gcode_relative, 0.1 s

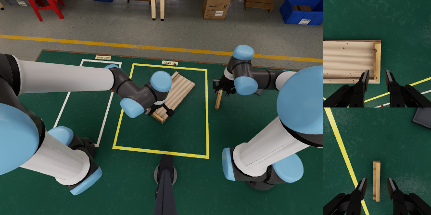R 448 -264 56, -1 0 -100, -22 -98 0, 47. L 295 86 79, 10 15 -98, -85 53 -1, 37. Camera -96 7 845, 47 5 -88, 11 -99 0

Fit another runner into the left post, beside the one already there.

T1 G91 G1 X5.6 Y-0.5 Z-6.6
T2 G91 G1 X0.4 Y0.2 Z14.4
